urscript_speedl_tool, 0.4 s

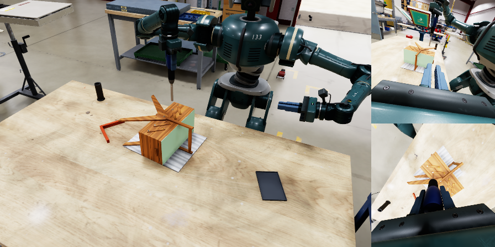R -56 471 1010, 1 100 1, 50 0 -87, 35. L 378 554 838, -90 13 43, 43 0 90, 9. Base. Camera 860, 1 61 79, 100 -1 0

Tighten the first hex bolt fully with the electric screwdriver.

speedl(in_tool([-0.178, 0.099, -0.033, 0.00, 0.00, 0.00]), a=5) # right
rq_move(252) # right
speedl(in_tool([0.000, 0.000, 0.000, 0.00, 0.00, 0.00]), a=5) # left
rq_move(233) # left
set_base([0.000, 0.000, 0.000])
